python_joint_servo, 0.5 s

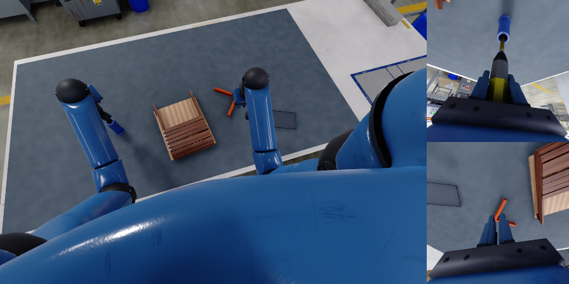R joints 6 2 116 0 -103 0, 481 -253 183, 25 -2 -97, 9 100 0, 11. L joints 6 16 104 -11 -89 17, 612 314 241, 48 24 -85, -44 90 0, 38. Torso joints 740. Base. Camera 85 -16 880, 35 -10 -93, -28 -96 0
right.servo_j([0.097, 0.030, 2.033, 0.003, -1.802, -0.006])
right.gripper.move(0.011)
left.servo_j([0.107, 0.276, 1.814, -0.184, -1.559, 0.300])
left.gripper.move(0.038)
torso.move(0.740)
base.move(0.000, 0.000, 0.000)

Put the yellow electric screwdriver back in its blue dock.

right.servo_j([0.098, 0.029, 2.034, 0.003, -1.802, -0.007])
left.servo_j([0.107, 0.227, 1.703, -0.187, -1.401, 0.331])
left.gripper.move(0.028)
